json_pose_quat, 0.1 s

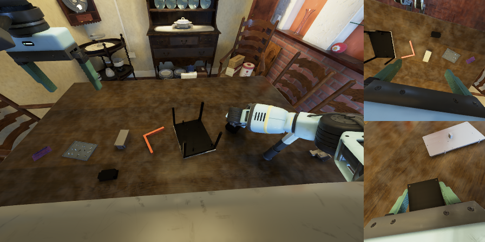R 608 -383 54, 45 -50 -74, -75 -66 0, 72. L 447 264 438, 0 0 -100, 0 100 0, 110. Base. Camera 149 -5 624, 64 -4 -77, -6 -100 0
{"right": {"position": [0.608, -0.383, 0.054], "rotation": [0.148, 0.850, -0.384, 0.330], "gripper": 0.072}, "left": {"position": [0.447, 0.264, 0.438], "rotation": [0.000, -0.002, 1.000, -0.002], "gripper": 0.110}, "base": [0.000, 0.000, 0.000]}

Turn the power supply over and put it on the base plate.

{"right": {"position": [0.608, -0.383, 0.058], "rotation": [0.147, 0.850, -0.385, 0.328], "gripper": 0.062}, "left": {"position": [0.446, 0.264, 0.438]}}
